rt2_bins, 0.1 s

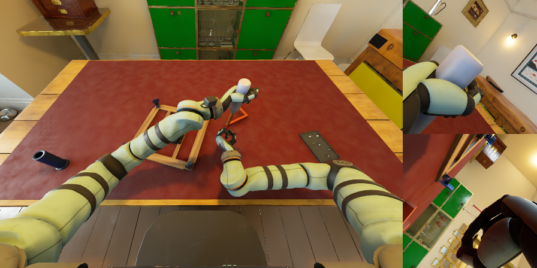R 474 -118 99, 83 -54 -9, 55 83 6, 0, tips 15 35 90, 16 44 91, 6 38 52. L 460 -164 273, -25 -97 -3, -96 25 -10, 0, tips 30 -55 85, 17 -30 60, 5 -29 59. Base. Head 0 46. Camera 170 -1 539, 55 0 -84, 0 -100 0

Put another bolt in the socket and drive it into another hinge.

0 128 128 128 128 128 128 255 128 128 128 128 128 128 128 128 128 129 124 127 134 129 129 255 128 128 128 128 128 128 128 128 128 128 128 128 128 128
